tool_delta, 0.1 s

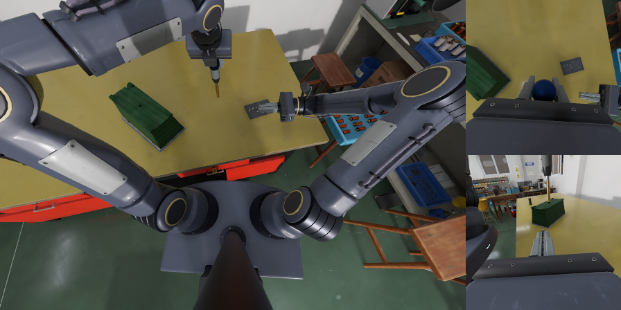R 114 502 416, -99 15 5, 5 0 100, 2. L -58 339 458, 0 88 48, 100 0 0, 35. Base. Camera 1470, 0 92 39, 100 0 0

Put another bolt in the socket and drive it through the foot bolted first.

R500500500500500500498 L492552490499500502465 B500500500
